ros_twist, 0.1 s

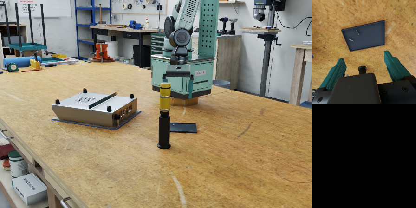R 275 269 896, 14 15 -98, -71 71 0, 89. Camera 1094 1133 1217, -61 -74 -29, -78 63 1

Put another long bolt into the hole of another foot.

twist: {linear: {x: 0.001, y: 0.001, z: -0.050}, angular: {x: -0.10, y: 0.07, z: 0.09}}
gripper: {position: 0.049}
